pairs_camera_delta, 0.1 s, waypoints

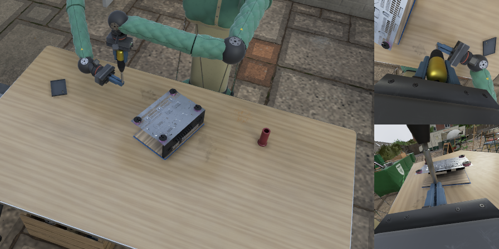R -329 -207 1985, 87 46 -18, -47 66 -59, 3. L -308 -309 1857, -7 64 77, -95 -28 14, 37. Base. Camera 1554, 7 -64 -77

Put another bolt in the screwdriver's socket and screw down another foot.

R: position x=+0 y=-1 z=-1 rotation rx=+0.4 ry=+0.6 rz=-0.3 grip=+3 | L: position x=-1 y=-1 z=-2 rotation rx=-0.2 ry=+0.0 rz=+0.2 grip=-35 | base forward=+0 left=+0 turn_left=+0.0
